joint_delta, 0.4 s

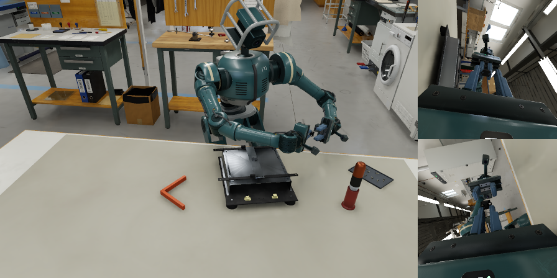R joints 75 11 -70 52 -38 84 5, 495 73 165, -49 83 -26, 14 -22 -97, 12. L joints 24 52 -39 106 -4 27 -28, 498 126 152, 49 -83 26, -13 22 97, 33. Torso joints 266. Base. Camera 1363 -692 822, -80 29 -53, 36 93 -2

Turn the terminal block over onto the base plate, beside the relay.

R545531476482477544544497 L269523706584565449389500
